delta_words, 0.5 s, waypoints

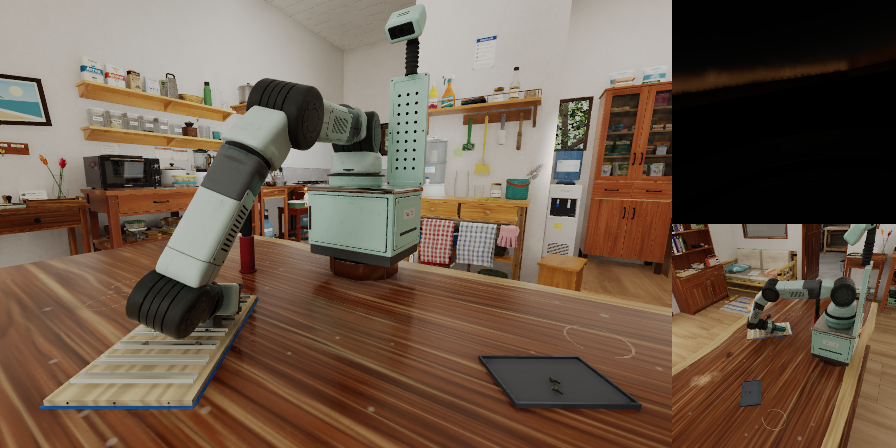R -212 241 573, -1 35 94, -100 0 -1, 6. Camera 270, 0 16 99, 100 -1 0

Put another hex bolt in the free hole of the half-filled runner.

R down 1 away 1 tipaway 0 close 1
